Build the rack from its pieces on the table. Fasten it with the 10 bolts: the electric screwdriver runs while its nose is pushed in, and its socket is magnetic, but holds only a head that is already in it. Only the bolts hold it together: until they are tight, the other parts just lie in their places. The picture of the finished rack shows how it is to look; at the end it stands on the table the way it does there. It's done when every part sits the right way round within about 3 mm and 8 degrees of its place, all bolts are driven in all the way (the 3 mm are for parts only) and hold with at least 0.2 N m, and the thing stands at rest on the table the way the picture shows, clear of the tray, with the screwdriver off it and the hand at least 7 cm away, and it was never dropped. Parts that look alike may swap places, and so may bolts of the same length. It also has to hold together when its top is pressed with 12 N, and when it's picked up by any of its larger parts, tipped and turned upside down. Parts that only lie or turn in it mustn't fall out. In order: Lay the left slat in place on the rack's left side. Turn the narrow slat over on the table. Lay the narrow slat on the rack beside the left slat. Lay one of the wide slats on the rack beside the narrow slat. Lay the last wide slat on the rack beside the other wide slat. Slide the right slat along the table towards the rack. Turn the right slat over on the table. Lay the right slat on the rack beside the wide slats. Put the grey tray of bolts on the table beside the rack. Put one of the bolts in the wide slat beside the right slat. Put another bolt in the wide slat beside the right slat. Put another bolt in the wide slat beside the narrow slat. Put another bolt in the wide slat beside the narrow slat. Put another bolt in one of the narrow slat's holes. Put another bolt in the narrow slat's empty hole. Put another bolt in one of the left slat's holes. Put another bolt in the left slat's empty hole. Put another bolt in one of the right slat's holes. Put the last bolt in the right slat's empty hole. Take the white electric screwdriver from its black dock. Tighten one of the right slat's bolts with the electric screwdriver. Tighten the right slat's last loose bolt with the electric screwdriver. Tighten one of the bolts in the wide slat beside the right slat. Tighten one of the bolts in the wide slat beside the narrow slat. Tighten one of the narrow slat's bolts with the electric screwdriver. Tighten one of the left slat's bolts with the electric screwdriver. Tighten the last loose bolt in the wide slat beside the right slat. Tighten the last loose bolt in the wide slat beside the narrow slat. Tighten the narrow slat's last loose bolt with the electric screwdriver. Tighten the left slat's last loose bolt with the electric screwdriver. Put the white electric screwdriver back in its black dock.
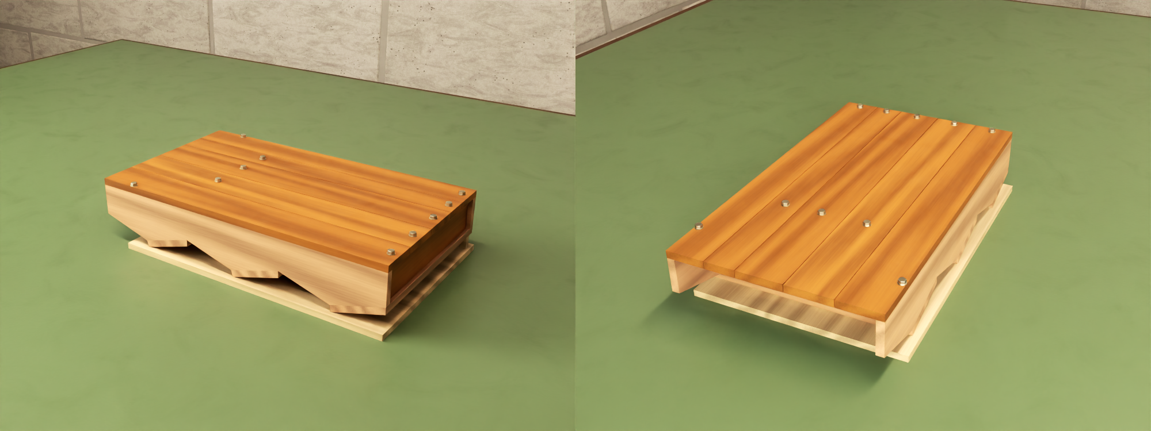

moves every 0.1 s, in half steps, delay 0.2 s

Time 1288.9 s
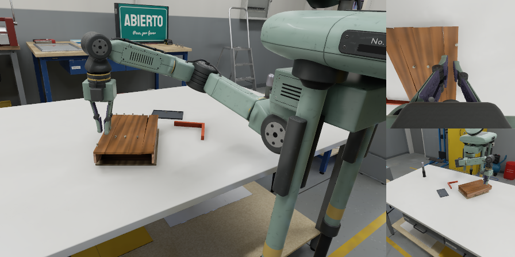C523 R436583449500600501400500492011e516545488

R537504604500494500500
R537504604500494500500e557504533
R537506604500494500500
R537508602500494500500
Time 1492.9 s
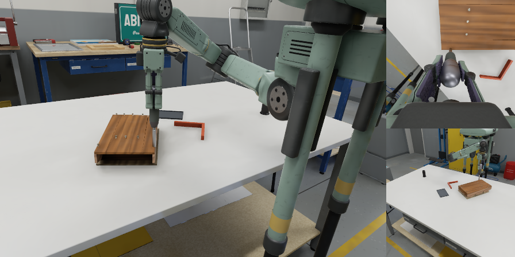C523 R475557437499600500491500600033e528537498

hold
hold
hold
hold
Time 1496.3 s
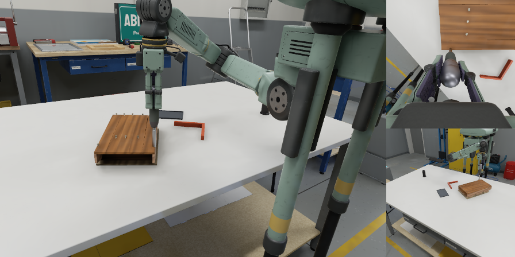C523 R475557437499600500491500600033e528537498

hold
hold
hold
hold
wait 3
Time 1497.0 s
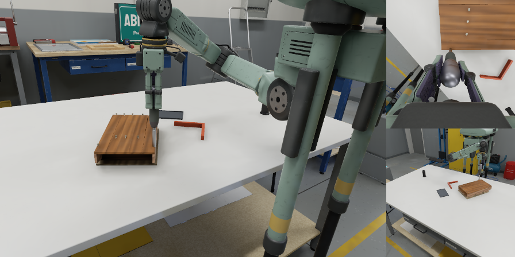C523 R475557437499600500491500600033e528537498

hold
hold
hold
hold
hold
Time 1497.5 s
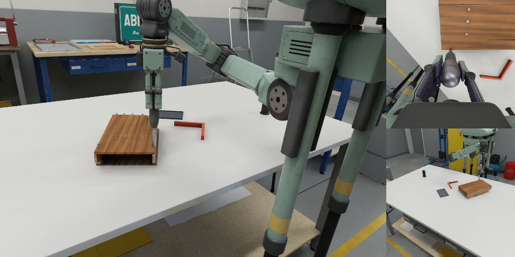C523 R475557437499600500491500600033e528537498

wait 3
R500506500498500500500
R499504506494500499500e513506507
R499502516488500499500e527506512
R497502530478500498500e544512522
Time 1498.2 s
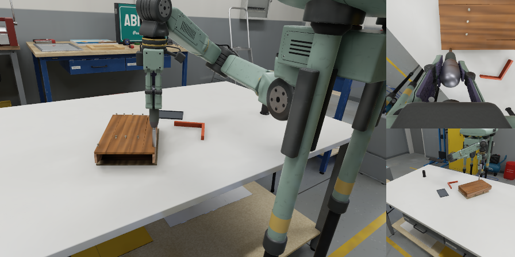C523 R475557438499600499491501600033e528537498

R495506540470500497500e558518525
R494510546464500497500e562520525
R494512548464500497500e560522521
R494512546466500497500e555516517
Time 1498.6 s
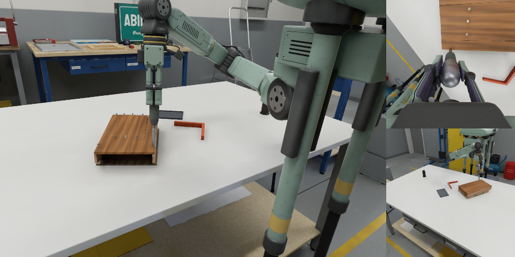C523 R474558446502598479491521597033e539541503

R496516544468500499500e549520514
R497506530478500500500e535502509
R499498516e522482506
R499484510e514464501
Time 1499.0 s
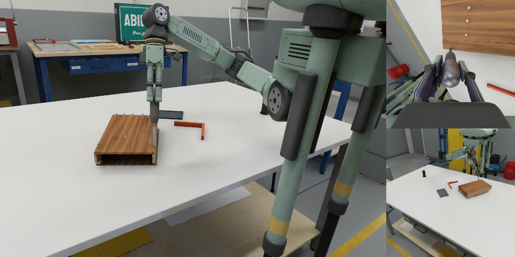C523 R473560454504591458492542590033e548543506

R499472516504502500500e516442499
R493470540510502501500e518426496
R486470565518500504500e517418491
R483482585522500502500e517420487
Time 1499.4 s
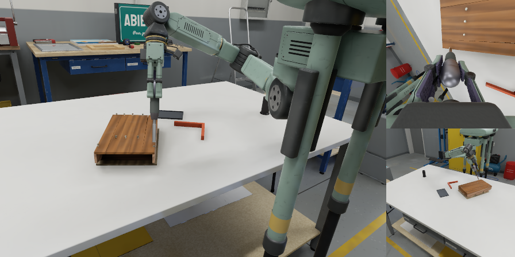C523 R472555458503592460492540591033e551532505

R482488597524500502500e509432485
R479488601526500502500
R477490600528500502500
R477488598528500502500e491474489
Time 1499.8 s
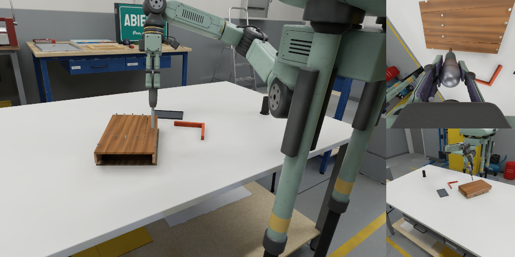C523 R468553477502597476492524597033e553519503

R480490597528500502500
R485496583524500504500
R488502569520500504500e498490496
R494510544514500501500
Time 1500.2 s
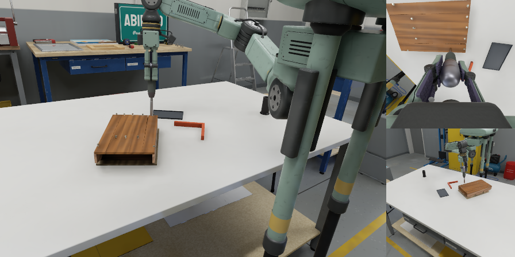C523 R464551499500600496491504600033e551515501

R498514518506500501500
R498512502
R498506500
hold
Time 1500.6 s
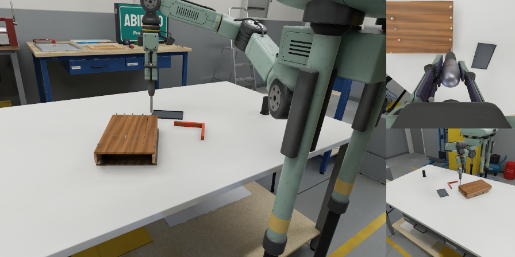C523 R463554503499600500491500600033e551515501

hold
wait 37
R504498500500500498500
R508500501502500496500
R508502501
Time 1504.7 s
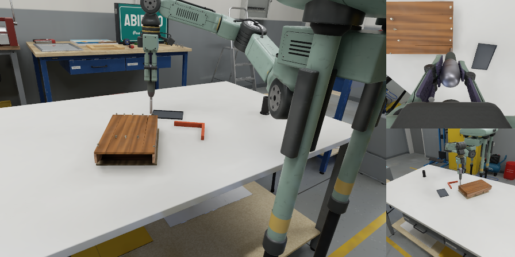C523 R463554503500600500491500600033e551515501

R504504500
R502504500
R500504500
R500504500
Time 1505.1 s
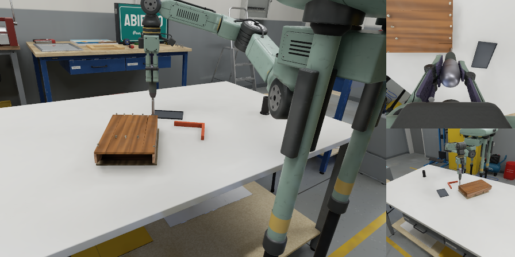C523 R464555503501600501491499600033e551515501

R500504500
hold
hold
R500504500
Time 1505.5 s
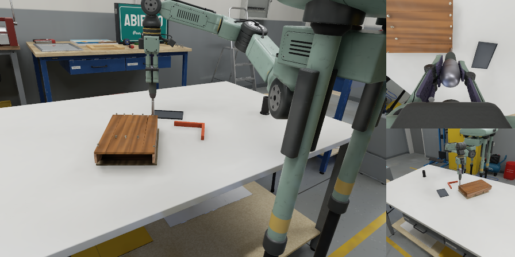C523 R464555503501600501491499600033e552516501

hold
hold
R500502500
R500500500
hold
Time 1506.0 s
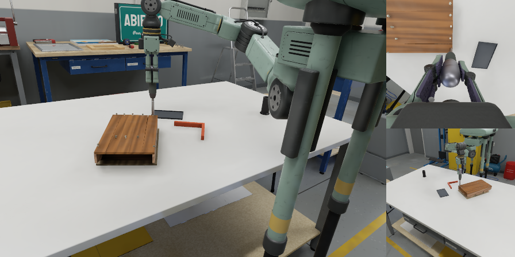C523 R464555503501600501491499600033e552516501

hold
hold
hold
Re456624522
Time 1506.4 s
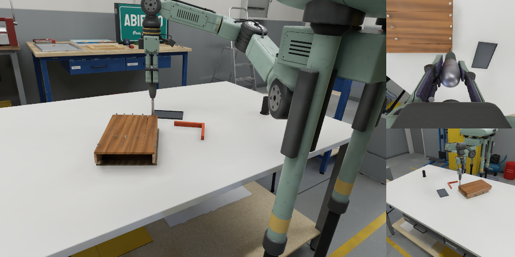C523 R464555503501600501491499600033e552516501

hold
hold
hold
hold
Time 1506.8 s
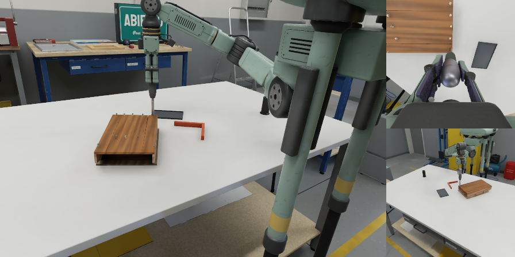C523 R464555503501600501491499600033e546531504

hold
hold
hold
hold
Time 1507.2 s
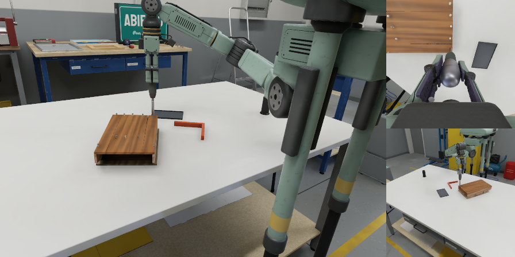C523 R464555503501600501491499600033e546531504

hold
hold
hold
hold
hold
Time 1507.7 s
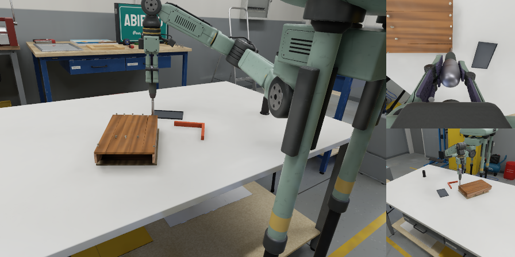C523 R464555503501600501491499600033e546531504

hold
hold
hold
hold
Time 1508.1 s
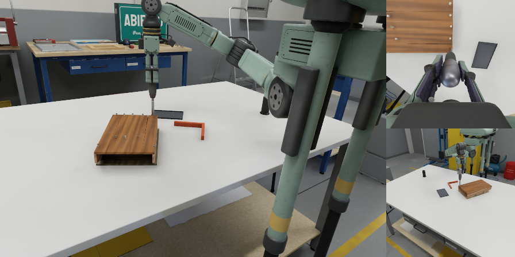C523 R464555503501600501491499600033e546531504

hold
hold
hold
hold
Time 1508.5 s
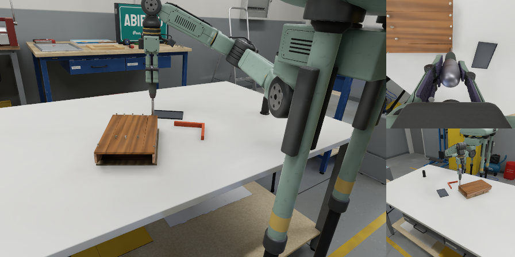C523 R464555503501600501491499600033e546531504

hold
hold
hold
hold
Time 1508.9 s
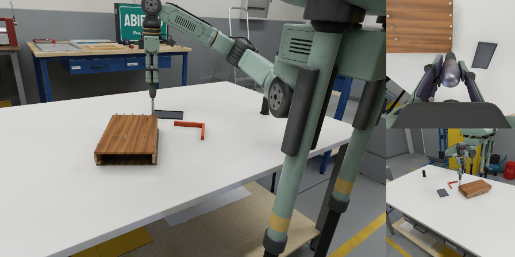C523 R464555503501600501491499600033e546531504

hold
hold
hold
hold
hold
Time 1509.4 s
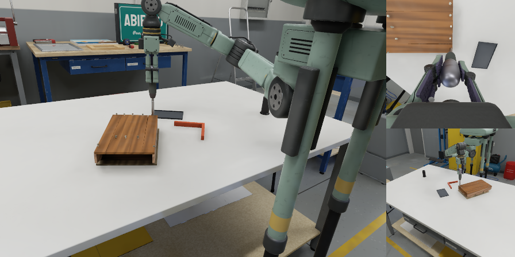C523 R464555503501600501491499600033e546531504

hold
hold
hold
hold
hold
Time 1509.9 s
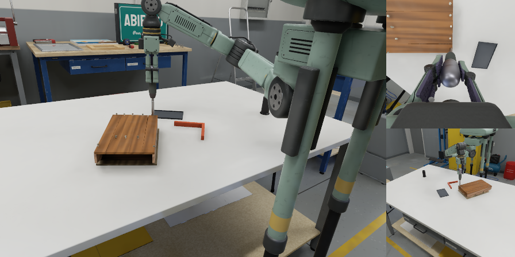C523 R464555503501600501491499600033e546531504

R500502500
R500504500
R500508500
hold
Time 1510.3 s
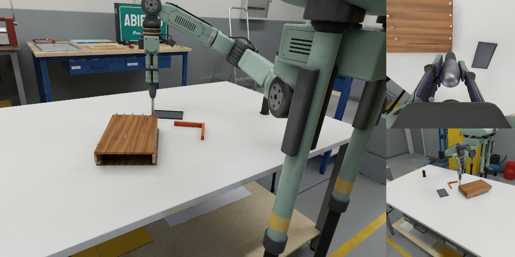C523 R464555503501600501491499600033e546531504

R500508500
hold
hold
hold
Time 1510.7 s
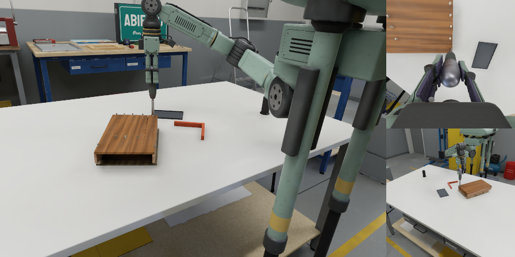C523 R464556503501600501491499600033e546532504

hold
hold
R500508500
hold
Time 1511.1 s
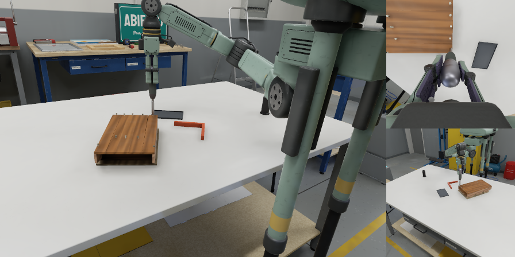C523 R464556503501600501491499600033e546532504

hold
hold
hold
hold
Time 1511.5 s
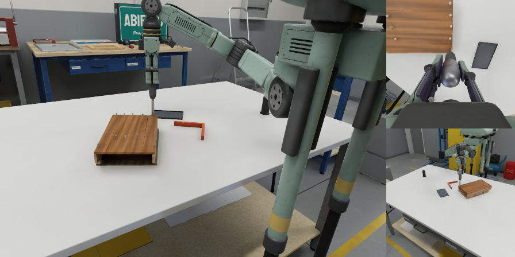C523 R464556503501600501491499600033e546532504

R500508500
hold
hold
hold
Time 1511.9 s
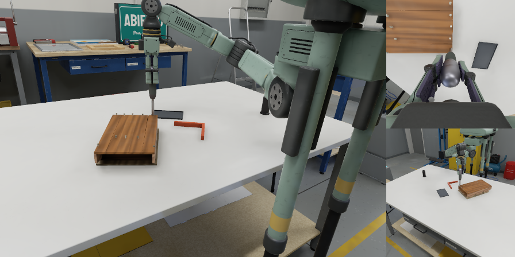C523 R464556503500600501491499600033e546532504

hold
hold
R500508500
hold
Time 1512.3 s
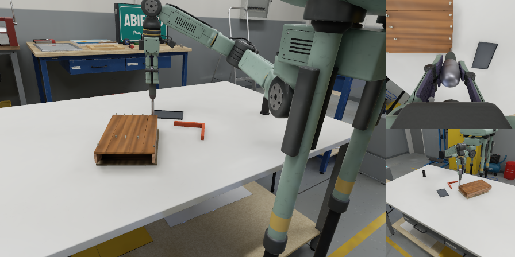C523 R464556503500600501491499600033e546532504

hold
hold
hold
R500508500
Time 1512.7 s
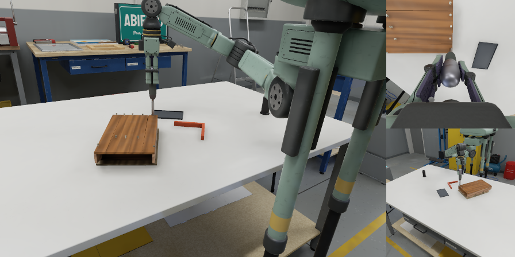C523 R464557503500600501491499600033e546532504

hold
hold
hold
hold
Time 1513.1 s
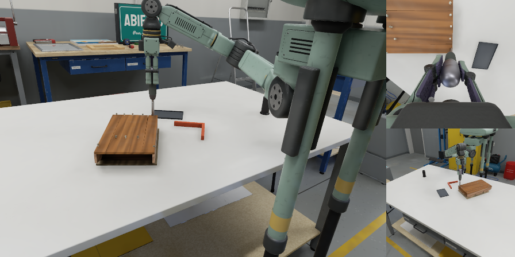C523 R464557503500600501491499600033e546532504

hold
R500508500
hold
hold
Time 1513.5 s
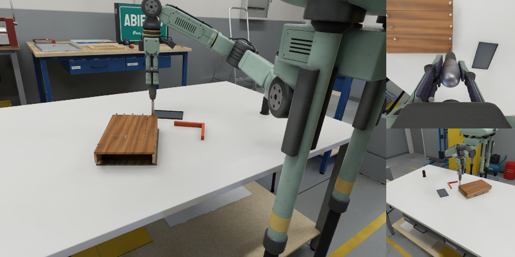C523 R464557503500600501491499600033e546532504

hold
hold
R500508500
hold
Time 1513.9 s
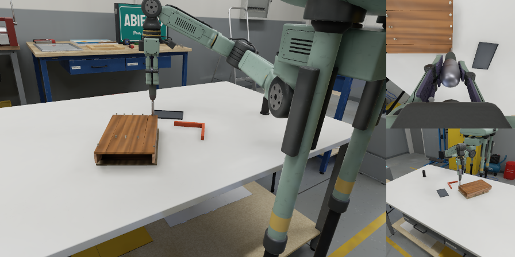C523 R464557503500600501491499600033e546533504

hold
hold
R498508500
hold
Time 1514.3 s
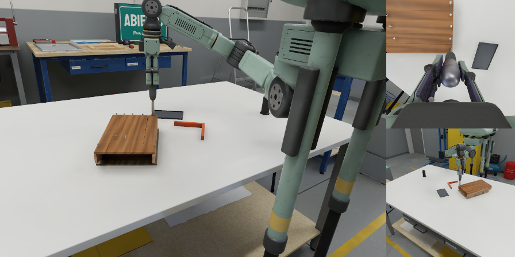C523 R464557503500600501491499600033e547533505

hold
hold
hold
hold
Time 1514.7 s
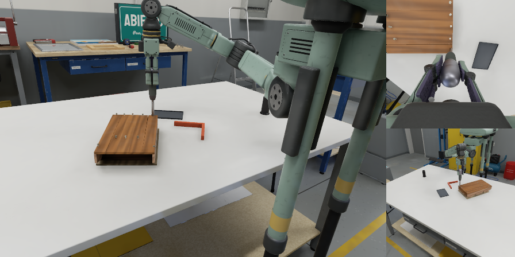C523 R464557503501600501491499600033e546533504

hold
hold
hold
Re494518499
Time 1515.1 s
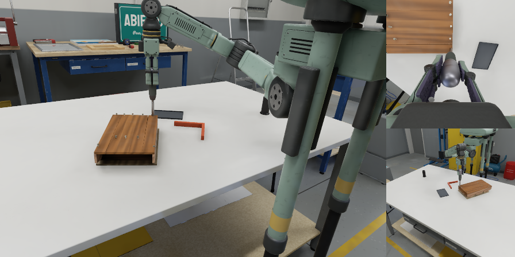C523 R464557503501600501491499600033e546533504

hold
hold
hold
R500508500
